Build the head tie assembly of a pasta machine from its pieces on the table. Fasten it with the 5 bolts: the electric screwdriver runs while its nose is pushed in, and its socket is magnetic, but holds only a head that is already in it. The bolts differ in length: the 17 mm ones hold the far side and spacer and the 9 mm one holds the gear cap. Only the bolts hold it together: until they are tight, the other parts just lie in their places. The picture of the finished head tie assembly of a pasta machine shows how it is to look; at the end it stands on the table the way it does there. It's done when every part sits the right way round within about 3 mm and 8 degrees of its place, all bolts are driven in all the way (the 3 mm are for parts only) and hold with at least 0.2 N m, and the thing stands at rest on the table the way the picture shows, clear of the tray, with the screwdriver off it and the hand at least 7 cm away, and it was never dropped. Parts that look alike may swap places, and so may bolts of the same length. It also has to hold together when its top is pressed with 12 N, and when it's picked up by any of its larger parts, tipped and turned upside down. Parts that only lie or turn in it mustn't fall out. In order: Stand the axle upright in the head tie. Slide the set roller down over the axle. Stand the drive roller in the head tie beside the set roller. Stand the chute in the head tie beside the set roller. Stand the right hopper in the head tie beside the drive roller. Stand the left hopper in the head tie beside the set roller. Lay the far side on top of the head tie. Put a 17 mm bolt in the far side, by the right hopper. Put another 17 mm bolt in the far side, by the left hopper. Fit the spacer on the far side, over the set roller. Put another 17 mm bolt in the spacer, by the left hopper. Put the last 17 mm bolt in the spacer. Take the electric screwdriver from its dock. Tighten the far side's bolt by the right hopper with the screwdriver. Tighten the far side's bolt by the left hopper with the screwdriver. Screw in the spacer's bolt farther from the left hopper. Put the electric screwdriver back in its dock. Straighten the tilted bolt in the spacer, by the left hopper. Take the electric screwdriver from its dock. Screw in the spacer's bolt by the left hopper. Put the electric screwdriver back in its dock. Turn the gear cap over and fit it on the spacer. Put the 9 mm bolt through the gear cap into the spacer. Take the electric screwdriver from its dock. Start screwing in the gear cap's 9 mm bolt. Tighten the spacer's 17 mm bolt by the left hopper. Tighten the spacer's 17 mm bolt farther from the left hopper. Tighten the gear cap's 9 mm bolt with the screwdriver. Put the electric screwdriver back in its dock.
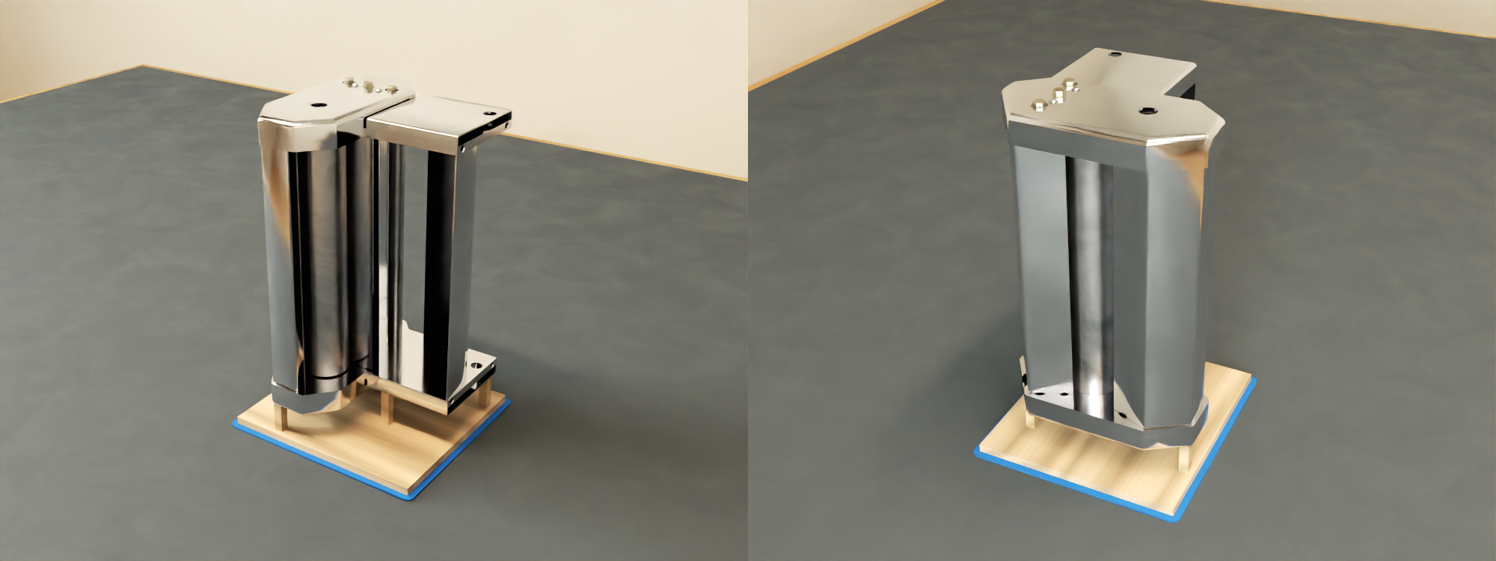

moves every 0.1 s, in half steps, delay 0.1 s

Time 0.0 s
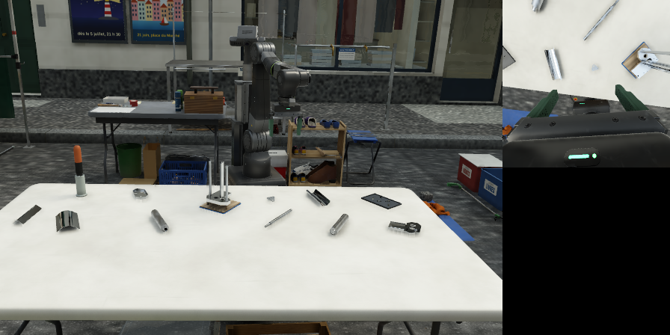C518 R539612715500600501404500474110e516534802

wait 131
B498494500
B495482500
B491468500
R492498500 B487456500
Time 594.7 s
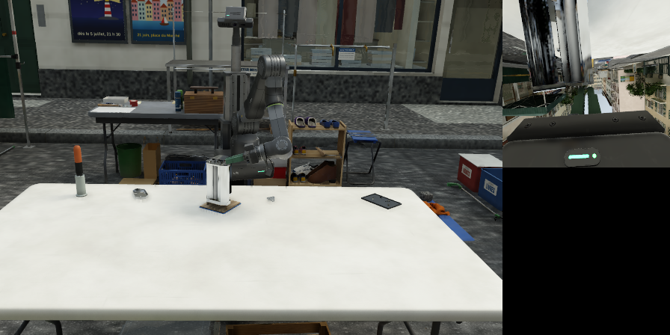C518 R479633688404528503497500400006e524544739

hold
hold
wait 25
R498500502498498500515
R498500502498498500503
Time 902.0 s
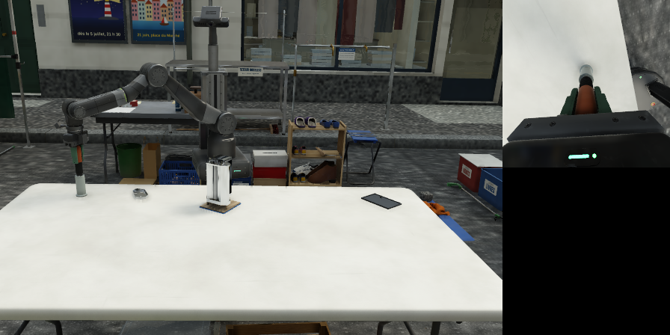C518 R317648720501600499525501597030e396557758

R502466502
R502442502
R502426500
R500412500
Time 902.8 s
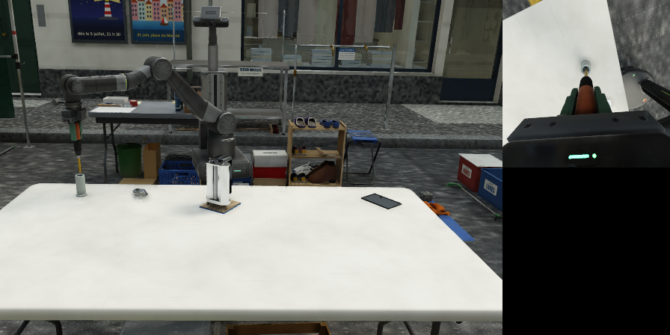C518 R319620720501600500520500598030e401550761

R581442487500466502500
R595452484500466500500
R599458484500468500500
R599462482500470500500
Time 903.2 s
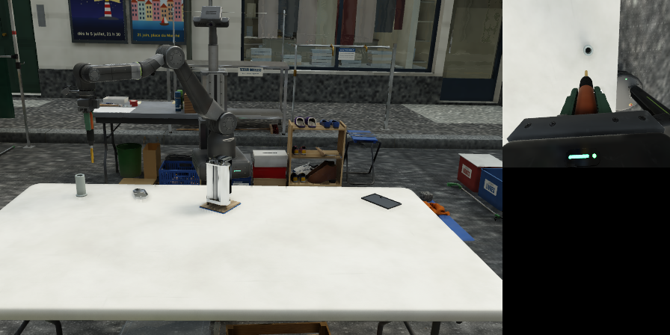C518 R337609716500600500495500600030e414538764

R599462482500472500500
R601464483500472500500
R601466483500472498500
R601466481500472498500
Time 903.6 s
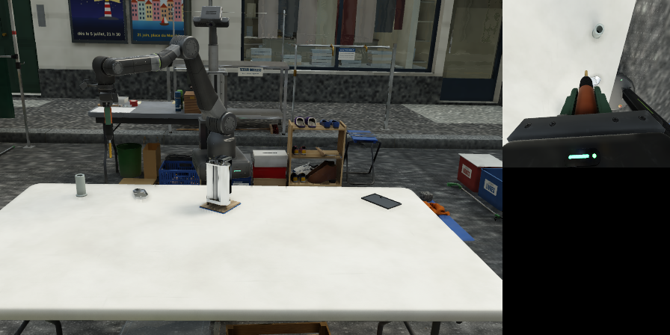C518 R361601712500600500471500596030e432526770

R601468481500472500500
R603470481500472500500
R601472481500472500500
R601472481500474500500
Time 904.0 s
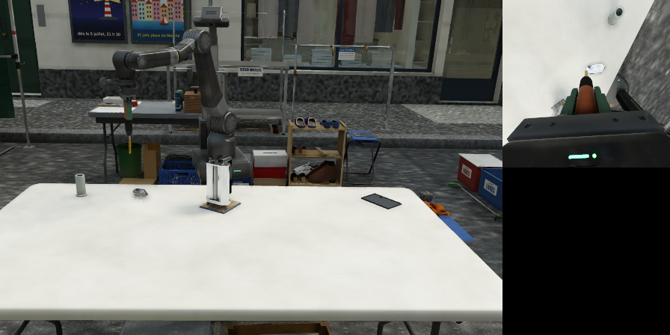C518 R383595707500600500452500588030e445520775

R601472483500474500500
R603472483500472500500
R603474483500472498500
R605476483500472498500
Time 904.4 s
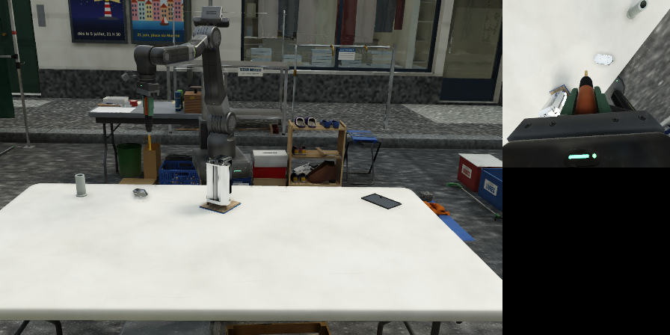C518 R402590704500600500437500577030e453517779

R605478483500474500500
R605478483500474500500
R605480481500472500500
R605480481500472500500
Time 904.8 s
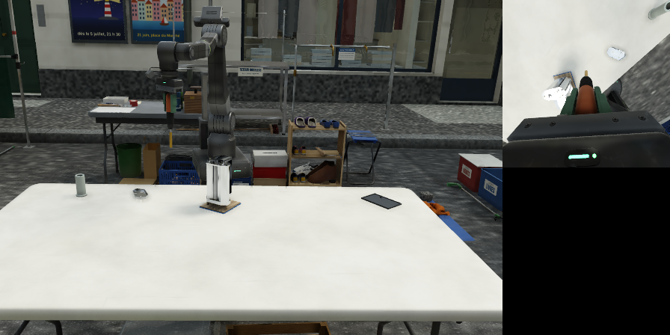C518 R425586700500600500422499563030e460515784

R605482481500472498500
R603484479500470498500
R603488479500470500500
R605490479500470500500
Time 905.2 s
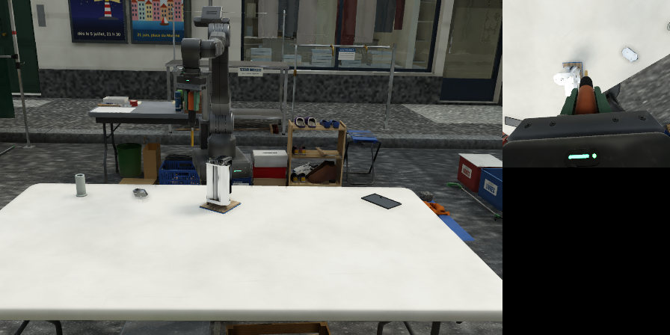C518 R448583695500600500410499544030e466515785

R607492481500468500500
R601498481500466498500
R595504482500466498500
R575510487500468500500
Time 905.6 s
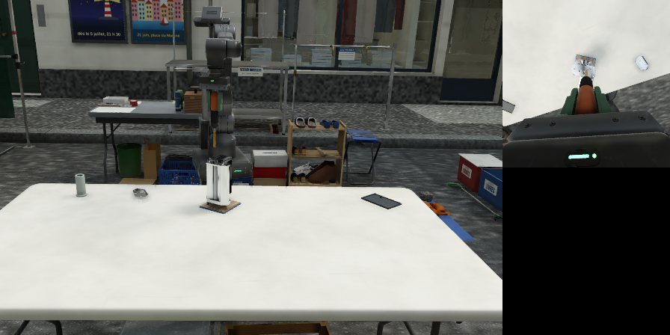C518 R470582691499600501402499521030e471515783

R554516493500472500500
R530524496500480500500
R512530499500490500500
R502520502500496498500
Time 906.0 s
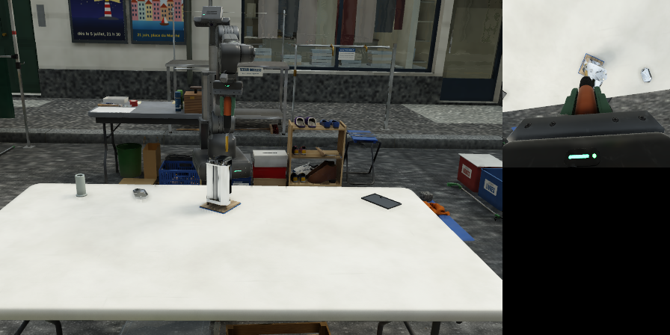C518 R480587689499600501400499503030e475516780

R500506502
R498498502
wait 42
R500498502
R498510502
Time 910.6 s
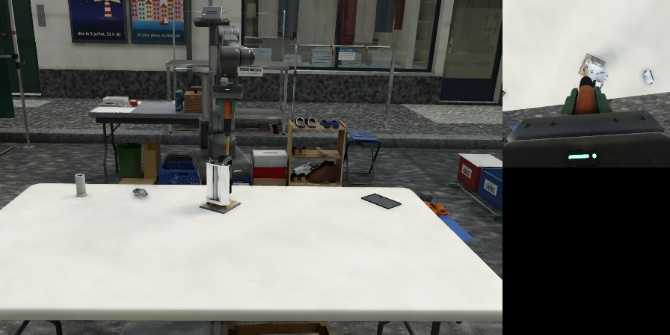C518 R480589688500600501400500502030e475516780

R494524500
R494528498
R496524500
R500512502
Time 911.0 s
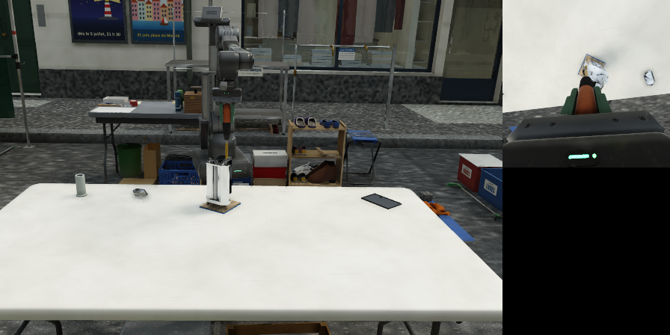C518 R480594688500600501400500502030e475517779

R500502504
hold
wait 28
R500498502
R498500500502500498500
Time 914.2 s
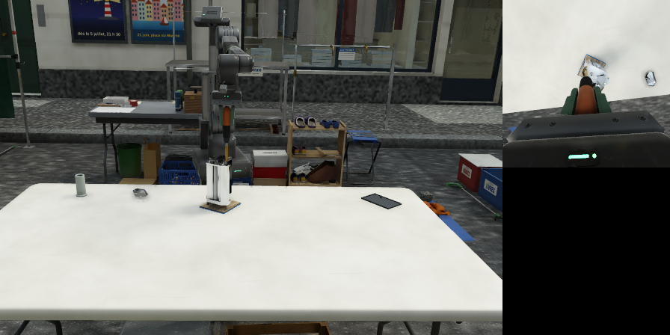C518 R480596688500600501400500502030e475517778

R498502500
R498502502
R500500504
R500500502
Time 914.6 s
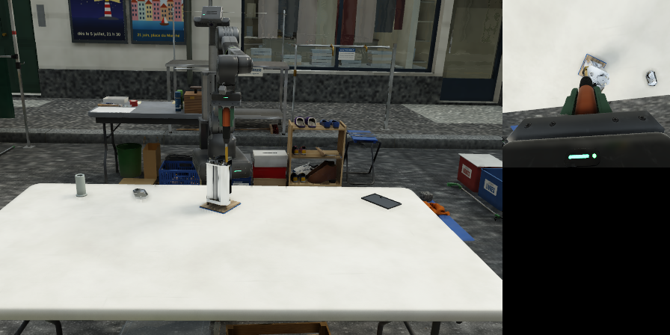C518 R479597688501600502400501502030e475517777

R500500502
R500502504
R500502504
R500496502
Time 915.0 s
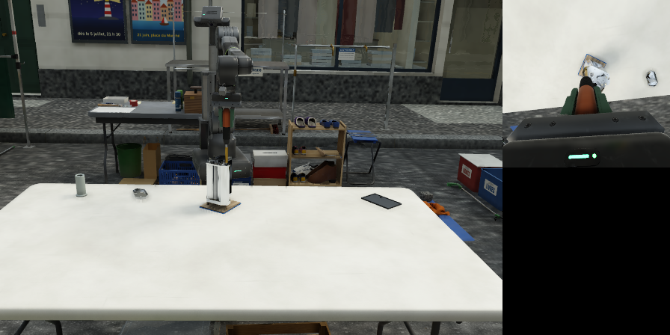C518 R479598688500600502400500502030e475517777

hold
hold
hold
hold
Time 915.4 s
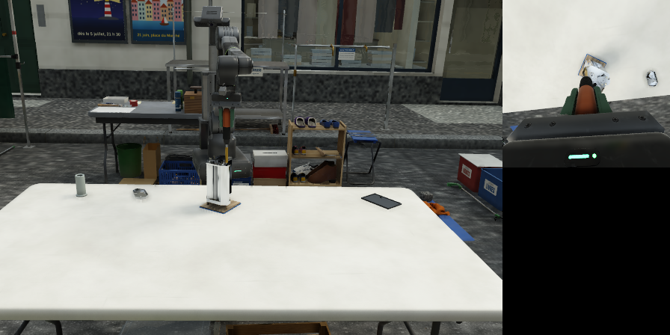C518 R480598688501600502400501502030e475517777

hold
hold
hold
hold
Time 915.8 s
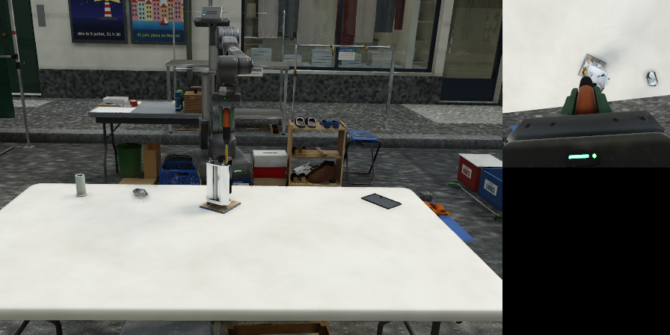C518 R479598688501600502400501502030e475517777

hold
hold
hold
hold
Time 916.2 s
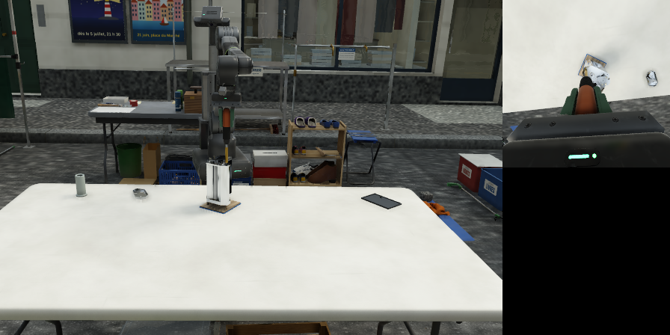C518 R479598688501600502400501502030e475517777

hold
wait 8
R500498502
R502500502498500502500
hold
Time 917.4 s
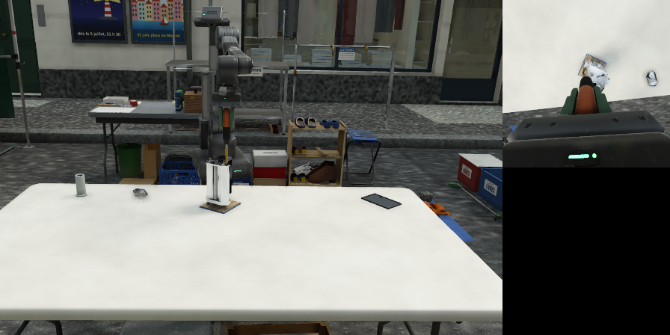C518 R480598688501600502400501502030e475517777

R502502504
R500500504
R498500504
hold
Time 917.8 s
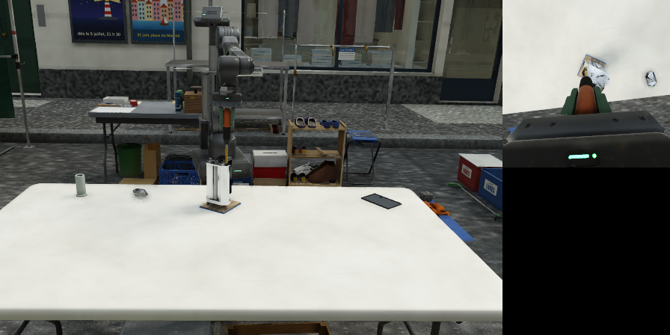C518 R480598688499600501400499502030e475517778

R496500502
hold
R500498498
hold
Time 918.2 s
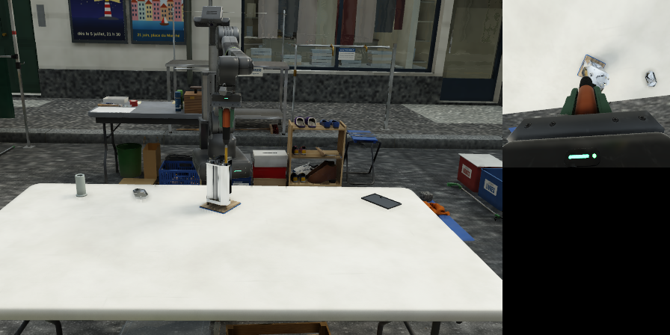C518 R479598688500600501400500502030e475517777

R504498500
R502498504
R500498506
hold
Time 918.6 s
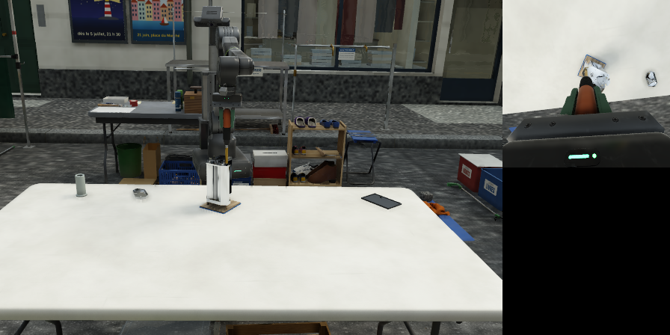C518 R480598688500600501400500502030e475517777

hold
R498498502
hold
hold
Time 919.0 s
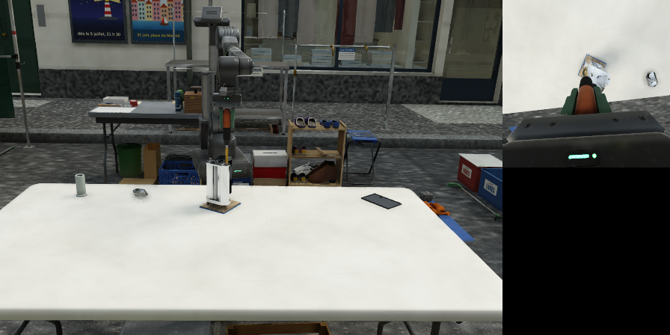C518 R480598688500600501400500502030e475517777

hold
hold
hold
hold
hold
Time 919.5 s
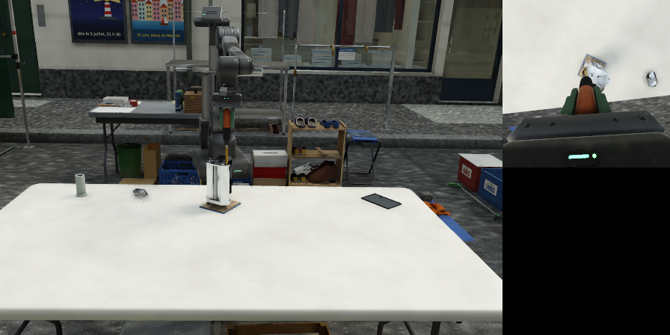C518 R480598688500600501400500502030e475517777

hold
hold
hold
hold
hold
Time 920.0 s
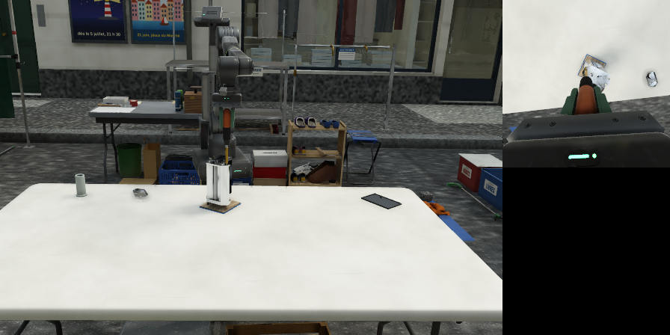C518 R480598688500600501400500502030e475517777

hold
hold
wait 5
R500504502
R500508502
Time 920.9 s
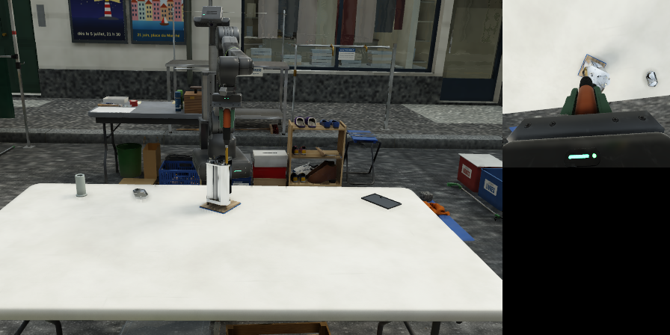C518 R480598688500600501400500502030e475517777

R498510502
R498510502
R498510502
R498510502
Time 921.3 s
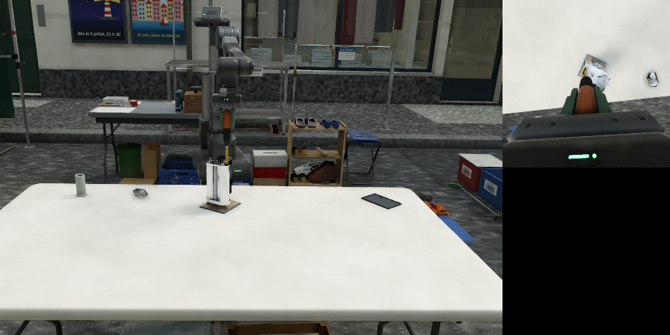C518 R480599688501600501400501502030e475517777

R498512500
R498512500
R498514500
hold
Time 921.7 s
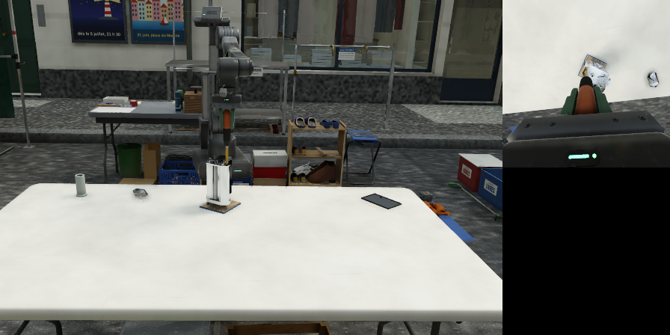C518 R480599688501600501400501502030e475517777

hold
hold
R498514502
hold
